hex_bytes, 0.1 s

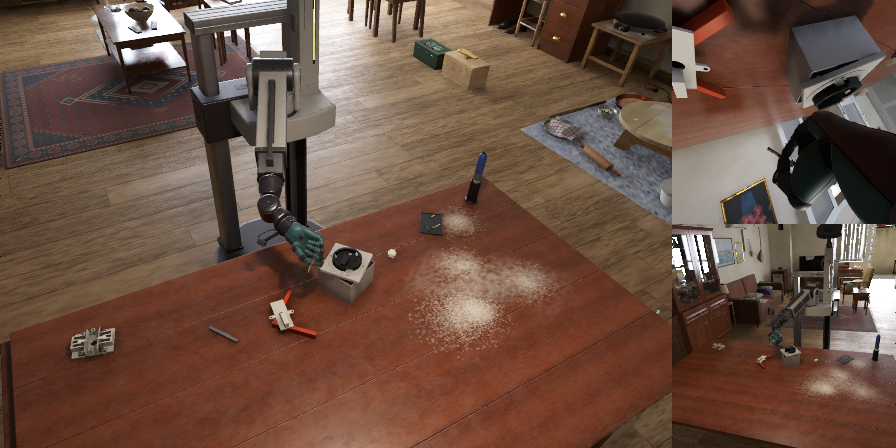R -30 976 940, 26 -15 -95, 81 58 12, 0, tips 18 41 103, 20 54 103, 7 33 75, -8 29 68, -17 31 60. Base. Camera 1919, 2 66 75, 100 -3 0

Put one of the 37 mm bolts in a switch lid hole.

8398067F380F81E828FFF800800800800800800800800800800800800800800800800800800
